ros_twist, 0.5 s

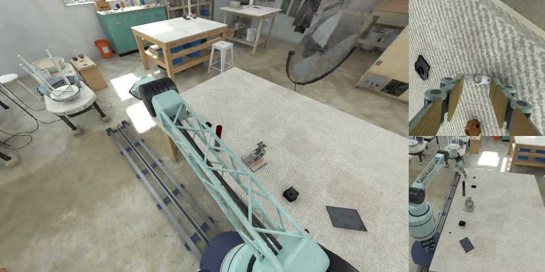R 812 600 44, 19 -59 -78, 19 80 -56, 46. Base. Head 12 50. Camera 55 226 820, 63 13 -77, 21 -98 0

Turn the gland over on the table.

twist: {linear: {x: -0.011, y: 0.004, z: 0.004}, angular: {x: -0.28, y: -0.64, z: 0.01}}
gripper: {position: 0.037}
cmd_vel: {linear: {x: 0.000, y: 0.000}, angular: {z: 0.000}}
head: {pan: 0.00, tilt: 0.00}
